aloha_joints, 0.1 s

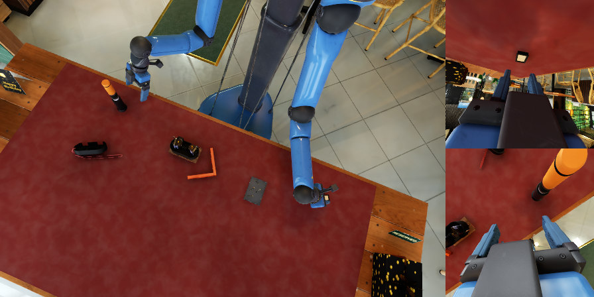R joints 13 4 117 0 -100 -1, 506 -311 178, 36 -8 -93, -21 -98 0, 92. L joints 37 20 66 -45 -90 -84, 358 619 67, -46 54 -71, -76 -66 -1, 39. Torso joints 706. Base. Camera 784 273 1154, -29 -13 -95, -59 80 7
[0.640, 0.349, 1.160, -0.786, -1.571, -1.471, 0.41, 0.225, 0.075, 2.045, 0.006, -1.739, -0.013, 0.98, 0.706, 0.000, 0.000, 0.000]

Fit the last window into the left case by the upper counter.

[0.639, 0.360, 1.107, -0.786, -1.541, -1.441, 0.41, 0.223, 0.075, 2.046, 0.006, -1.740, -0.013, 0.98, 0.706, 0.000, 0.000, 0.000]
